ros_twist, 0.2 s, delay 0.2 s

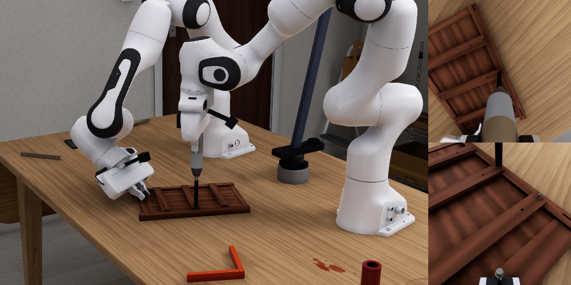R 498 -75 30, -39 68 -62, 87 50 0, 2. L 412 73 209, 0 0 -100, 71 71 0, 32. Camera 1359 1529 774, -54 -78 -31, -83 56 2

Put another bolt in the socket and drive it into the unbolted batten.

right_twist: {linear: {x: 0.000, y: -0.002, z: -0.007}, angular: {x: 0.00, y: 0.00, z: 0.00}}
right_gripper: {position: 0.000}
left_twist: {linear: {x: 0.004, y: -0.007, z: 0.000}, angular: {x: 0.00, y: 0.00, z: 0.00}}
left_gripper: {position: 0.000}
